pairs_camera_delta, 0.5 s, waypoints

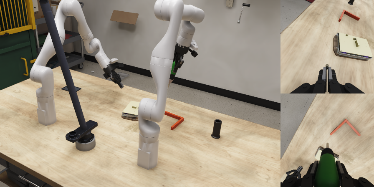R 191 -147 1642, -24 80 55, 11 59 -80, 36. L -128 -57 1921, 58 82 -1, -25 17 -95, 2. Camera 917, 2 -89 -45

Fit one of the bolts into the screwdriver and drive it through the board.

R: position x=-82 y=-26 z=+75 rotation rx=+4.0 ry=-5.1 rz=+2.5 grip=-10 | L: position x=+81 y=+14 z=-32 rotation rx=+7.6 ry=+18.4 rz=-8.0 grip=-2
